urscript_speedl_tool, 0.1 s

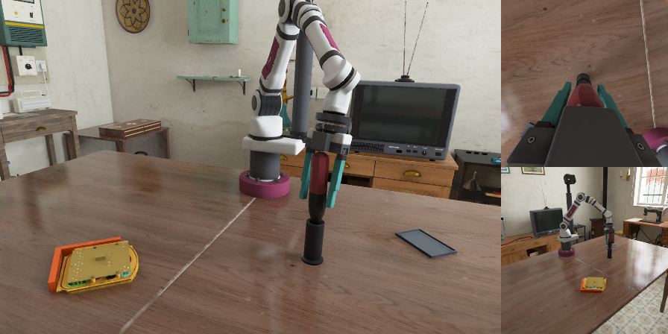R 143 267 647, -15 98 -16, -75 -1 66, 52. Camera 416, 1 30 95, 100 -2 0

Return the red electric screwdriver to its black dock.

speedl(in_tool([0.000, 0.003, 0.003, 0.02, 0.03, -0.02]), a=5)
rq_move(71)
